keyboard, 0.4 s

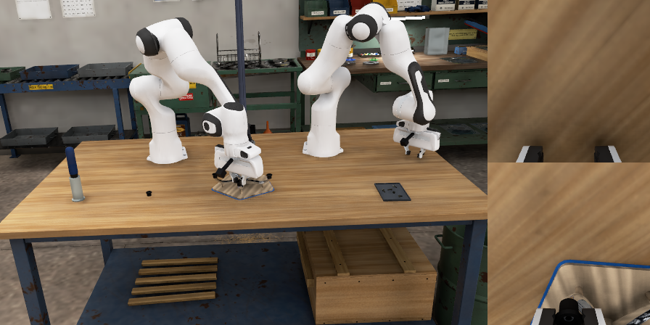R -45 662 1559, 2 100 4, -79 0 62, 21. L 714 713 1906, -7 100 -5, -65 0 76, 42. Camera 1493, -1 36 93, 100 4 0

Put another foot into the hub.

R> z14 L> d34 f2 w25 i3 l3
